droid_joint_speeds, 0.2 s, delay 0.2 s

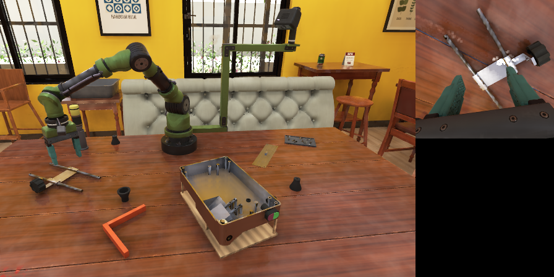R joints 29 42 -47 90 12 75 36, 229 -407 98, 0 1 -100, 63 -78 -1, 70. Camera 1075 -5 535, -90 12 -42, 13 99 1

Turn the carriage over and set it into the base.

[0.15, 0.49, -0.26, -0.91, 0.07, 0.72, 1.29, 0.26]
